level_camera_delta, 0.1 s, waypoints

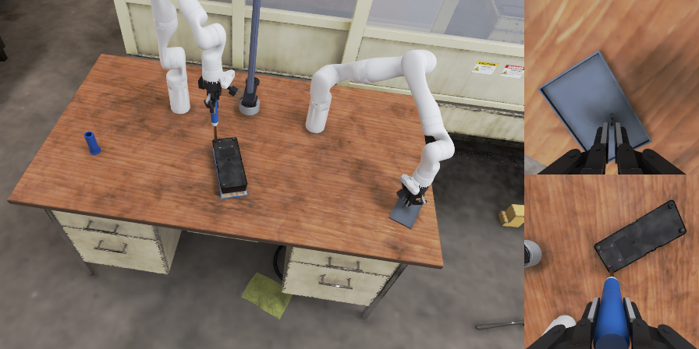R -128 1113 1211, 0 100 0, -31 0 -95, 30. L 675 1349 945, 0 100 0, -46 0 89, 7. Camera 2151, 4 79 62, 100 -5 0

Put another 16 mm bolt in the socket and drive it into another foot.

R500499501500501500470 L499500500500500500502
